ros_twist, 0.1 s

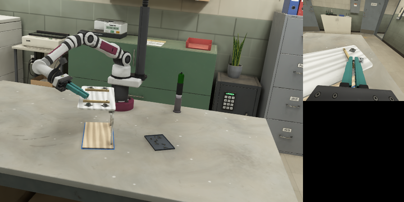R 514 -14 221, 15 92 -35, 99 -17 0, 6. Camera 1778 473 669, -94 -15 -32, -19 98 9

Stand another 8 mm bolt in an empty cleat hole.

twist: {linear: {x: 0.005, y: -0.008, z: -0.011}, angular: {x: 0.00, y: 0.00, z: 0.00}}
gripper: {position: 0.000}
